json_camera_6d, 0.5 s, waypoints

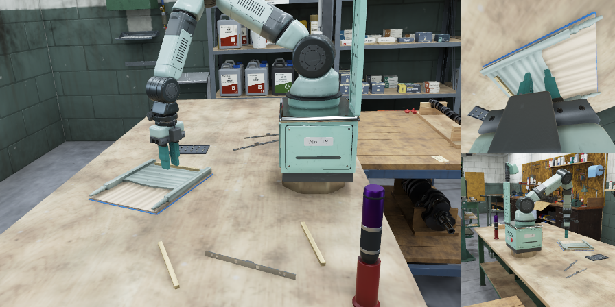R -181 29 1256, 5 94 34, -65 28 -70, 27. Camera 1284, -5 -94 -33
{"arm": {"position": [-0.181, 0.029, 1.256], "rotation": [0.757, 0.188, -0.626, -0.652, 0.285, -0.703], "gripper": 0.027}}

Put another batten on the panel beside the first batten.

{"arm": {"position": [-0.170, 0.061, 1.146], "rotation": [0.665, 0.216, -0.715, -0.745, 0.256, -0.616], "gripper": 0.027}}
